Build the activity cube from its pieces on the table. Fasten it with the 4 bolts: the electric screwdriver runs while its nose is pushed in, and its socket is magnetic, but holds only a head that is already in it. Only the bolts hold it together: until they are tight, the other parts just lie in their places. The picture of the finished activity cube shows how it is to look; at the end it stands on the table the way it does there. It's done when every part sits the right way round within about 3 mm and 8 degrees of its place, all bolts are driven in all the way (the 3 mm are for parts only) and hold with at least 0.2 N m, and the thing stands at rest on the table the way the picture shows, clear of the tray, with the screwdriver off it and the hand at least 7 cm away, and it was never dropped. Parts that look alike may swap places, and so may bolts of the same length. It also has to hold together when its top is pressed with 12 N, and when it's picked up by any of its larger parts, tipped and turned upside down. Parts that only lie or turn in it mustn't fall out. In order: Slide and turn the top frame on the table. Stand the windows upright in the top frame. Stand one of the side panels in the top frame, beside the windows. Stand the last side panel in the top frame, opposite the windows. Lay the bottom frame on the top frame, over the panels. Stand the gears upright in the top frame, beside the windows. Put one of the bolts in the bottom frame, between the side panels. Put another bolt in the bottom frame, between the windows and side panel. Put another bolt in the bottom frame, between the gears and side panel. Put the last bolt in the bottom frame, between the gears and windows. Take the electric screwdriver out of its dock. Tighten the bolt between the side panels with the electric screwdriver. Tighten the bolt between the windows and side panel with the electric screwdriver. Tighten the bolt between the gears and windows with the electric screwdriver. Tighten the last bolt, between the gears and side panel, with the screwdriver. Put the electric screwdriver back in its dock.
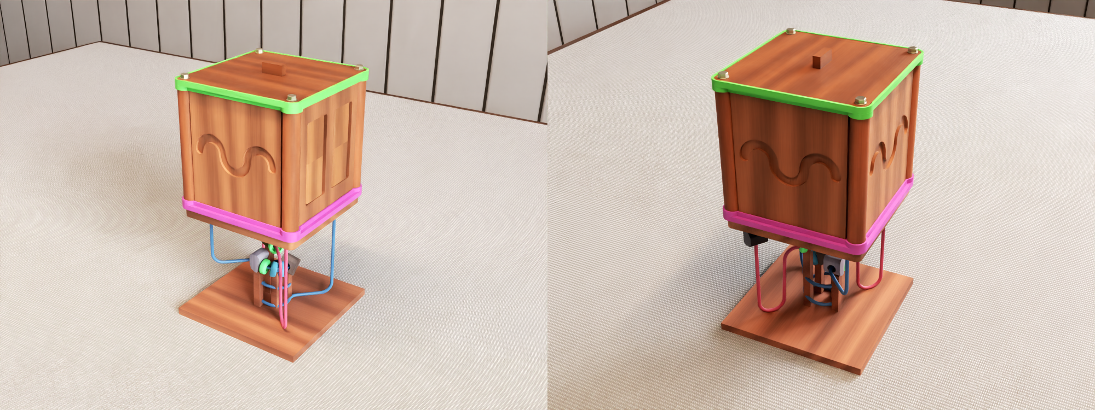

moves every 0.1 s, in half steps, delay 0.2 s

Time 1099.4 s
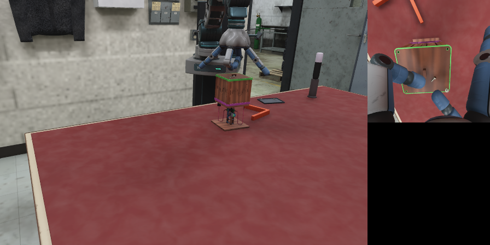C521 R552551514500600500460500408022t500479628i624500638m500520628r376500638e546479586

R500502497500440500500
R502502497500440500500
R501500496500440500500
R500500497500440500500
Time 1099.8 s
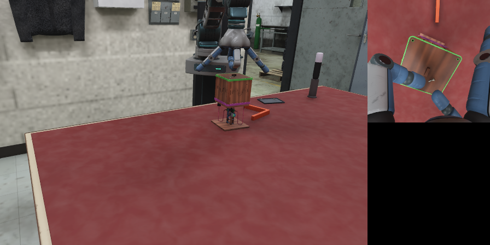C521 R553551513500600500505500400022t500479628i624500638m500520628r376500638e545480585

R497500498500440500500
R500500497500440500500
R500500497500440500500
R500502497500440500500
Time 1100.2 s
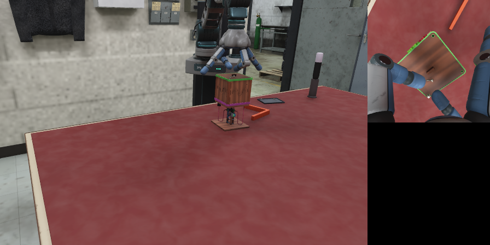C521 R552551513500600500543500410022t500479628i624500638m500520628r376500638e544481584

R500502497500440500500
R500500497500440500500
R500500497500440500500
R501500498500440500500
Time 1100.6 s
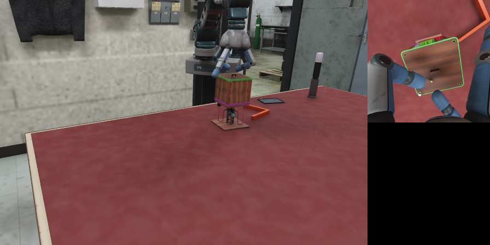C521 R552551512500600500578500438022t500479628i624500638m500520628r376500638e543483584

R501500498500440500500
R500500497500440500500
R500500497500440500500
R500500497500442500500
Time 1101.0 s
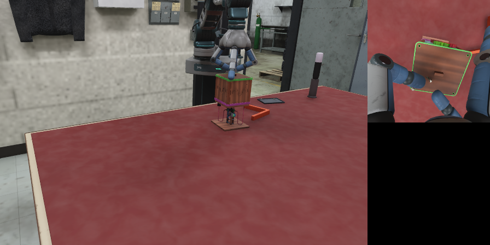C521 R552551511500600500599500484022t500479628i624500638m500520628r376500638e543484583

R500502500500446500500
R500502500500454500500
R500500500500468500500
R500498500498482499500
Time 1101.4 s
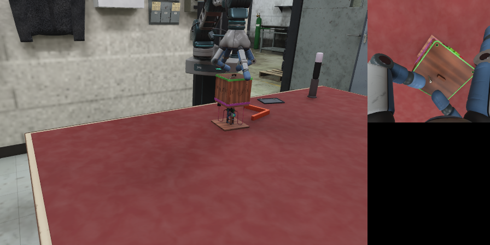C521 R552551511500600500597500526022t500479628i624500638m500520628r376500638e542485582

hold
R499500502500500500500
R500502500
hold
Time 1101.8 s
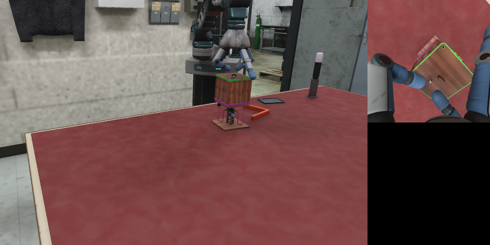C521 R552551511500600499593500538022t500479628i624500638m500520628r376500638e541485583

hold
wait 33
R500504500
R500512500
R500518500
